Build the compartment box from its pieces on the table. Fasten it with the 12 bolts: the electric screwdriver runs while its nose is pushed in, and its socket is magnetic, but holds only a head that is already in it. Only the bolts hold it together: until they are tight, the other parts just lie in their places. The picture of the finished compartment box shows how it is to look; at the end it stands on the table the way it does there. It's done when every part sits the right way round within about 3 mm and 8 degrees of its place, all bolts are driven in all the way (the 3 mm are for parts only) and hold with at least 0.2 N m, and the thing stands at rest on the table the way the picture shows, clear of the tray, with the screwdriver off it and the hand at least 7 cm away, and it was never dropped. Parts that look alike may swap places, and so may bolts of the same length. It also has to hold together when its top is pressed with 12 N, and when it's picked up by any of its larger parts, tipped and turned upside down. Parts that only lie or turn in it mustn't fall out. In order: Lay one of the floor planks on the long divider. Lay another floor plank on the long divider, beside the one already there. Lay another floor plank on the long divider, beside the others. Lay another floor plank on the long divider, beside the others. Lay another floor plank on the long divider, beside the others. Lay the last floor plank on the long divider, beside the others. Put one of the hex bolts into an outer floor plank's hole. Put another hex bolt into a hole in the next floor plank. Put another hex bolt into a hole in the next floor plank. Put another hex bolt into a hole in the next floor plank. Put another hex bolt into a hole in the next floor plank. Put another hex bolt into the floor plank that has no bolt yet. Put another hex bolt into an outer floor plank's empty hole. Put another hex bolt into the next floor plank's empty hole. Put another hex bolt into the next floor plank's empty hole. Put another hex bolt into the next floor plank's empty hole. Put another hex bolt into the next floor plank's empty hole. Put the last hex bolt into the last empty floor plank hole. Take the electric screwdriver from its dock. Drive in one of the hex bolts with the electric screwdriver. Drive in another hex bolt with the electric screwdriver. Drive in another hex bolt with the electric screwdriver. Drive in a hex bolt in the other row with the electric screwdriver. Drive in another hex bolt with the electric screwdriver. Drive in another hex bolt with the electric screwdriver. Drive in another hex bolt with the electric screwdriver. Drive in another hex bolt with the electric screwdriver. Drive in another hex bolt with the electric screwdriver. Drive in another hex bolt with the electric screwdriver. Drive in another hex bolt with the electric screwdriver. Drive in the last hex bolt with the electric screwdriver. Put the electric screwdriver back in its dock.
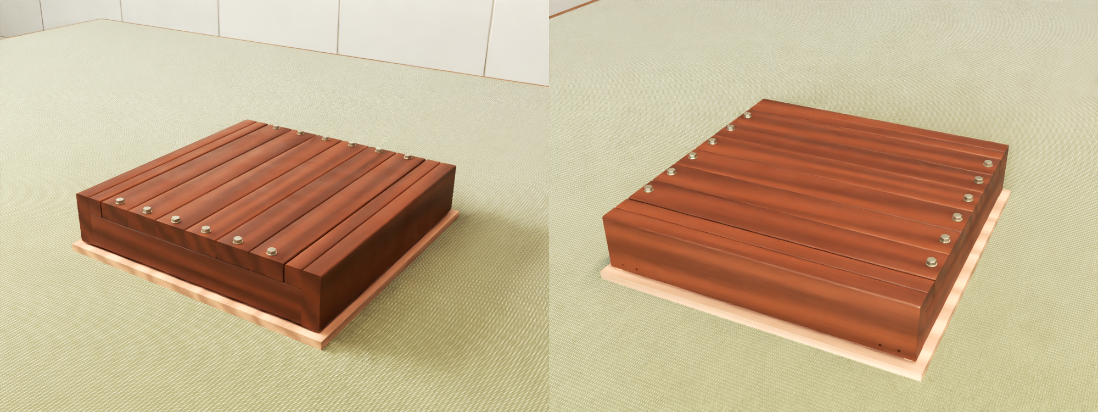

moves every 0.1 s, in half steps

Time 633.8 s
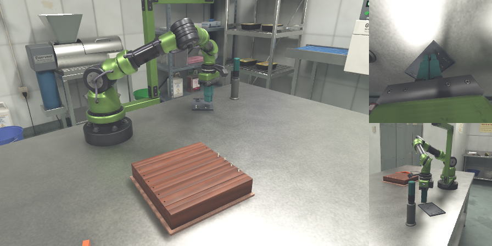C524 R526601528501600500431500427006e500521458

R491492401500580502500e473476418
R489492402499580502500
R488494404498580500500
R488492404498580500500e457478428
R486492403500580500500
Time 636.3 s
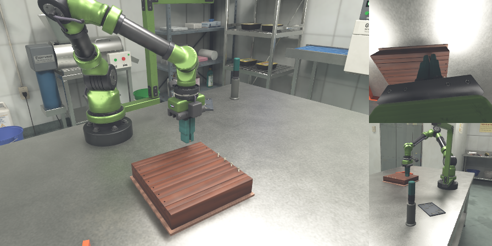C524 R501591418500600501579500562006e432498412

R500500500
R500500500500500500500
hold
hold
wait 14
R500504500
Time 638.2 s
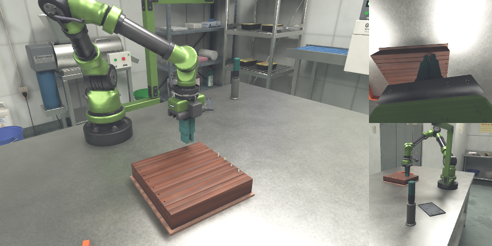C524 R501591418500600500579500562006e432498412

R500510500
R500516500
R500518500
R500518500
R500516500e504512489
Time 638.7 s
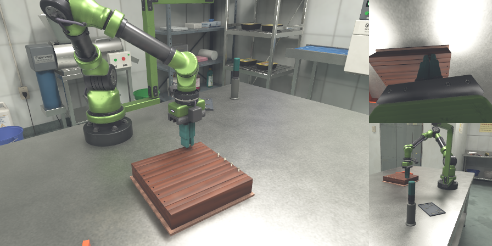C524 R501595418500600500579500562006e433499410

R500510500
R500506500500500500515
R500504500500500500505
hold
hold
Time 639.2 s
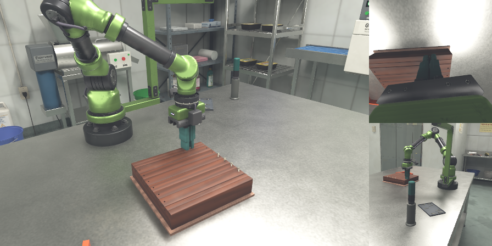C524 R501596418500600500579500562015e434501409

hold
hold
hold
hold
hold
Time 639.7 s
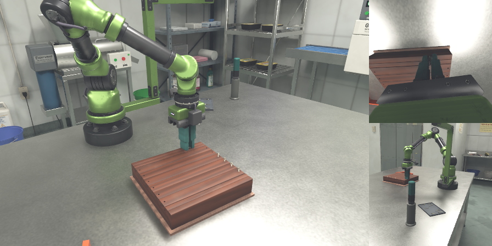C524 R501596418500600500579500562011e434501409

hold
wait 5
R500500500500500502500
R500498500508500506500
R500496502517502512500
R500494500530502522500
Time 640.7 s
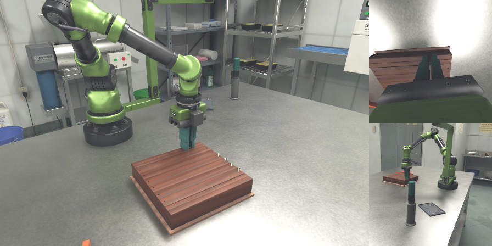C524 R501596418495600506579500561011e435502407

R500492500542502531500
R502492500552502539500e558564460
R502492500558502544500
R502494500558502544500
R501494498555502541500
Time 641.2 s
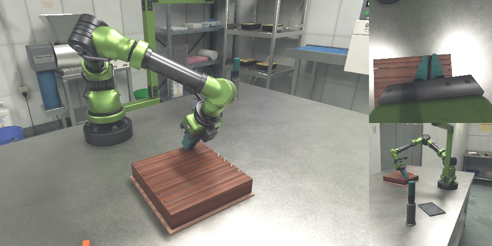C524 R501594418464579549580500559011e451518399

R500496498545500533500e561568490
R501498498535500525500
R502502500520500516500
R500502500508500506489
R498502500502500501500
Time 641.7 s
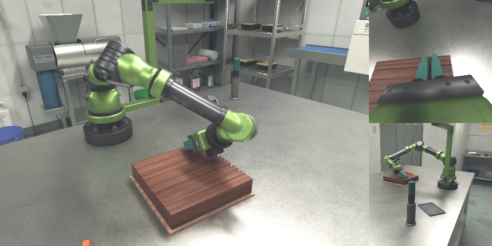C524 R502594418451554568581500559011e462530398

hold
hold
R500502498498500500500
hold
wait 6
R500498500
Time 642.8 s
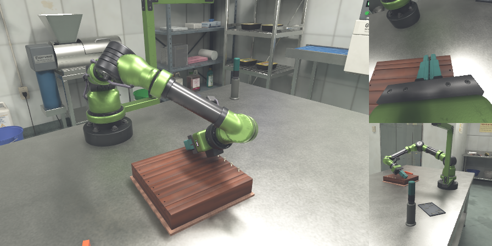C524 R502594418451554568581500559006e462530398

R500492500
R502484500496504499500
R504478501491512496500
R513476501482522492500
R520478499473534488500
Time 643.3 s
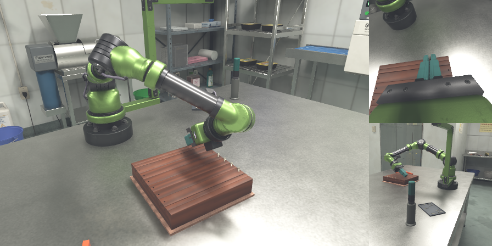C524 R503589418458560568586502552006e458525398

R527484500464544486500e435446505
R532488497455554484500
R536492494449560485500
R533496492448560489500e452426542
R531496491448560496500
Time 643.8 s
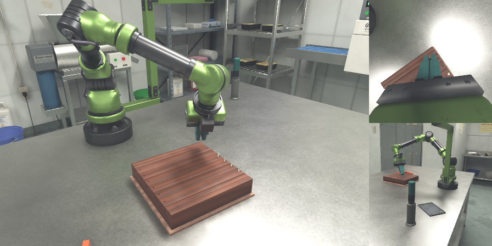C524 R511587417496588547600502506006e443508404

R528496489447560502500
R526498488447560508500
R524498486447560512500e540448575
R520496487449560518500
R516496490453560525500
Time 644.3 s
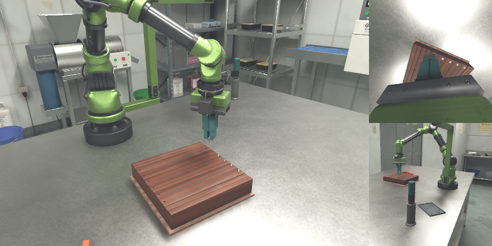C524 R517586414500600501588500452006e449492423

R514498491457558528500
R511502493460556530500
R509506496466550529500
R508510498472538523500
R504512499481526515500
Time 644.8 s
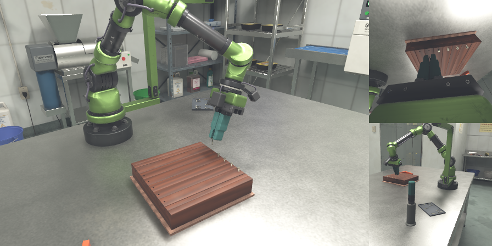C524 R520587412469592474557496418006e470497431

R502512501492514508500
R500508502497506503500
R500504500
hold
hold
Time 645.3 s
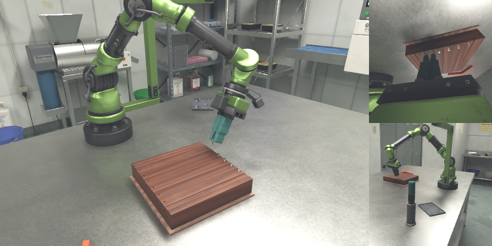C524 R521589412464589472551494414006e474499432

hold
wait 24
R500502500e500504492
R500506500
R500512500498500499500
R500518500
